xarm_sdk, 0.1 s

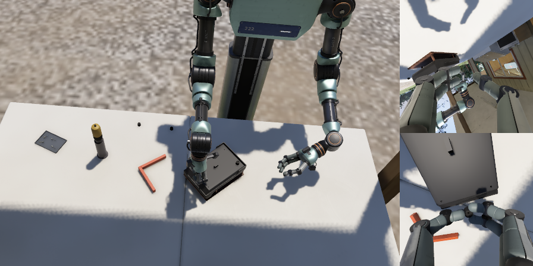R 540 -232 859, 0 -1 -100, 89 45 0, 5, tips 0 -11 129, 12 12 131, -12 11 131. L 501 124 880, 47 -83 -31, 83 29 47, 23, tips 0 21 145, 12 -19 146, -12 -19 146. Base. Camera 1278 -284 2164, -59 4 -81, -4 100 7
right.set_servo_cartesian([540.4, -231.6, 859.3, -179.8, 0.3, 116.8])
right.set_gripper_position(32)
right.move_thumb(0.0, -10.6, 128.5)
right.move_index(11.5, 11.6, 130.6)
right.move_middle(-11.5, 10.9, 130.7)
left.set_servo_cartesian([501.0, 124.4, 880.1, 123.6, 55.3, 58.0])
left.set_gripper_position(154)
left.move_thumb(0.0, 20.8, 145.3)
left.move_index(11.5, -19.3, 146.3)
left.move_middle(-11.5, -19.0, 146.2)
base.move(0.0, 0.0, 0.0)

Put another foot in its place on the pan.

right.set_servo_cartesian([565.7, -197.7, 863.3, -180.2, 0.3, 119.3])
right.set_gripper_position(0)
right.move_thumb(0.0, -7.0, 126.5)
right.move_index(11.5, 7.0, 128.3)
right.move_middle(-11.5, 9.1, 129.4)
left.set_servo_cartesian([501.0, 124.3, 880.2, 123.5, 55.3, 57.9])
left.set_gripper_position(152)
left.move_thumb(0.0, 20.2, 145.2)
left.move_index(11.5, -18.6, 146.2)
left.move_middle(-11.5, -18.6, 145.9)
base.move(0.0, -0.1, 0.0)
